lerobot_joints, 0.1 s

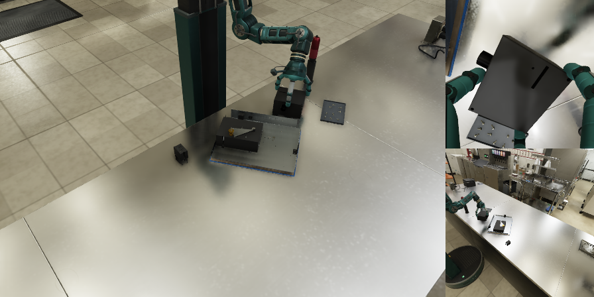R joints -14 7 97 -39 -92 -111, 441 20 75, -1 -1 -100, -49 87 -1, 124, tips 0 -62 154, 65 38 153, -64 37 153. Torso joints 737. Base. Camera 1154 -1002 932, -54 48 -69, 67 74 0
{"j1.pos": -14.5, "j2.pos": 7.0, "j3.pos": 96.7, "j4.pos": -39.0, "j5.pos": -91.5, "j6.pos": -110.8, "grip.pos": 84, "thumb_x.pos": 0.0, "thumb_y.pos": -61.6, "thumb_z.pos": 154.4, "index_x.pos": 65.3, "index_y.pos": 37.7, "index_z.pos": 153.5, "middle_x.pos": -63.9, "middle_y.pos": 36.9, "middle_z.pos": 153.4, "t1.pos": 737.2, "forward.pos": 0.0, "left.pos": 0.0, "turn_left.pos": 0.0}

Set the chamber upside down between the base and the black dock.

{"j1.pos": -14.6, "j2.pos": 6.9, "j3.pos": 96.5, "j4.pos": -39.1, "j5.pos": -91.3, "j6.pos": -110.5, "grip.pos": 74, "thumb_x.pos": 0.0, "thumb_y.pos": -51.5, "thumb_z.pos": 154.4, "index_x.pos": 16.3, "index_y.pos": 25.7, "index_z.pos": 152.5, "middle_x.pos": -12.9, "middle_y.pos": 22.9, "middle_z.pos": 150.4, "t1.pos": 737.3, "forward.pos": 0.3, "left.pos": 0.0, "turn_left.pos": 0.0}
